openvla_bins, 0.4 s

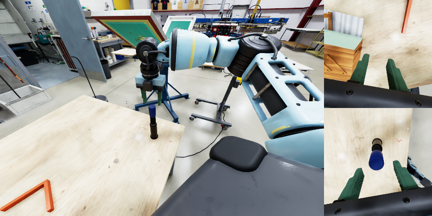R -44 -30 491, 0 77 64, 97 15 -18, 58. L -466 259 181, 0 77 63, 81 -37 45, 34. Base. Head -37 39. Camera 551, 0 -77 -63

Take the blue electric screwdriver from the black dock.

126 147 146 128 128 128 135 128 128 128 128 128 128 80 128 128 128 128 128
